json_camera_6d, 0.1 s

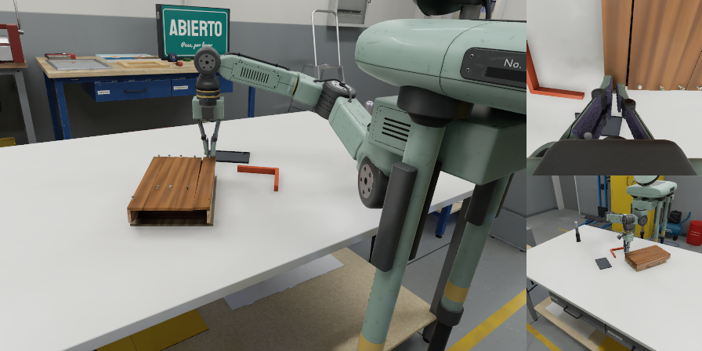R -155 -78 1063, -3 91 41, -100 0 -8, 6. Base. Camera 460, 5 -91 -40
{"arm": {"position": [-0.155, -0.078, 1.063], "rotation": [0.078, 0.410, -0.909, -0.996, 0.001, -0.085], "gripper": 0.006}, "base": [0.000, 0.000, 0.000]}

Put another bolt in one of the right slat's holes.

{"arm": {"position": [-0.155, -0.080, 1.062], "rotation": [0.078, 0.410, -0.909, -0.996, 0.001, -0.085], "gripper": 0.007}, "base": [0.000, 0.000, 0.000]}
